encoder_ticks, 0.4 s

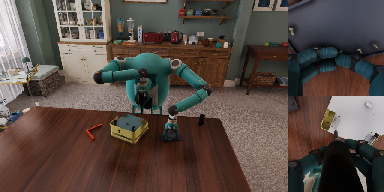R joints 92 36 -64 116 -86 99 4, 330 -16 235, -1 -3 -100, 9 -100 3, 22, tips 0 -20 146, 12 21 146, -12 17 147. L joints 63 56 -74 103 63 -68 -30, 451 206 4, 14 -2 -99, 8 100 -1, 0, tips 0 7 130, 12 -6 130, -12 -6 130. Torso joints 479. Base. Camera 1551 108 922, -89 -8 -46, -9 100 1
3100,2461,1321,3370,1065,3172,2092,22,0,-20,146,12,21,146,-12,17,147,2767,2690,1207,3220,2766,1269,1702,0,0,7,130,12,-6,130,-12,-6,130,479,0,0,2048

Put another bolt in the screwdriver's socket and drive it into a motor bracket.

3101,2461,1322,3370,1066,3173,2093,6,0,11,130,12,-8,131,-12,-4,138,2767,2690,1206,3219,2765,1270,1702,0,0,5,127,12,-4,129,-12,-5,129,479,0,0,2048
